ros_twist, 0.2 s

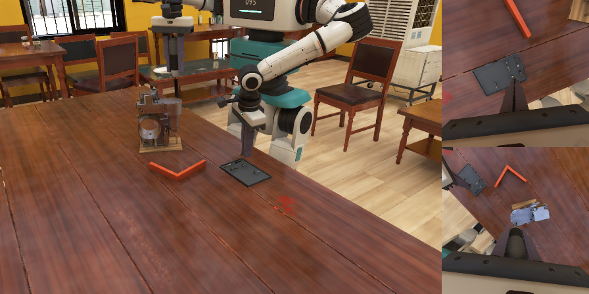R 459 -74 281, 0 1 -100, 50 -87 0, 30. L 434 227 55, -13 -11 -98, -40 -90 16, 3. Base. Camera 1214 818 553, -67 -60 -44, -67 74 1

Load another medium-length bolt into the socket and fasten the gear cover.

right_twist: {linear: {x: 0.000, y: 0.000, z: 0.000}, angular: {x: 0.00, y: 0.00, z: 0.00}}
right_gripper: {position: 0.000}
left_twist: {linear: {x: -0.003, y: -0.168, z: 0.106}, angular: {x: -0.92, y: -0.24, z: -0.76}}
left_gripper: {position: 0.000}
cmd_vel: {linear: {x: 0.000, y: 0.000}, angular: {z: 0.00}}
